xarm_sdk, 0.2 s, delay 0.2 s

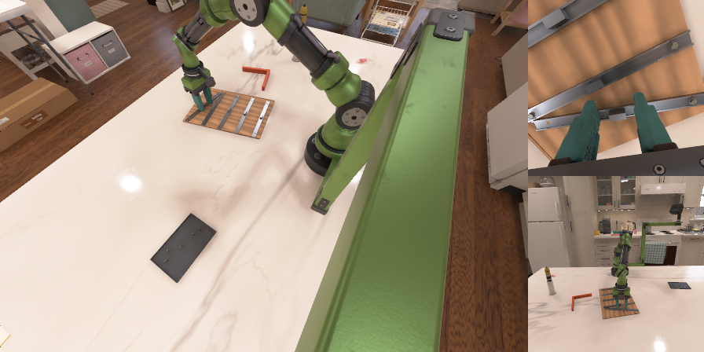R 516 9 26, 0 0 -100, 8 100 0, 40. Camera 12 442 530, 24 -44 -87, -88 -48 0
arm.set_servo_cartesian([515.5, 9.4, 26.3, -180.0, 0.2, 175.4])
arm.set_gripper_position(359)

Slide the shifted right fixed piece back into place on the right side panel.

arm.set_servo_cartesian([515.4, 9.3, 25.9, -180.0, 0.2, 175.4])
arm.set_gripper_position(0)
